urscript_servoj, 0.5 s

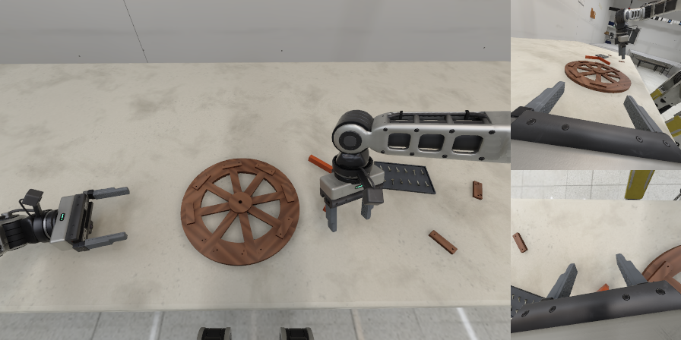R joints 75 42 -103 104 86 -90 -134, 332 -205 81, -34 -18 -92, -32 94 -7, 72. L joints 13 62 -53 65 -9 76 -134, 355 309 65, 27 -96 -10, -96 -27 0, 109. Torso joints 443. Base. Head 0 53. Camera 114 0 548, 60 0 -80, 0 -100 0
servoj([1.3098, 0.7306, -1.7933, 1.8144, 1.5076, -1.5653, -2.3452]) # right
rq_move(88) # right
servoj([0.2262, 1.0901, -0.9313, 1.1391, -0.1610, 1.3309, -2.3365]) # left
rq_move(3) # left
set_torso([0.443])
set_base([0.000, 0.000, 0.0000])
set_head([0.0015, 0.9252])

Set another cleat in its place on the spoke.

servoj([1.2395, 1.1697, -1.7079, 1.7939, 1.6413, -1.3980, -2.3198]) # right
rq_move(90) # right
servoj([0.2259, 1.0914, -0.9311, 1.1408, -0.1610, 1.3294, -2.3362]) # left
set_base([0.000, 0.000, -0.0003])
set_head([0.0001, 0.9252])
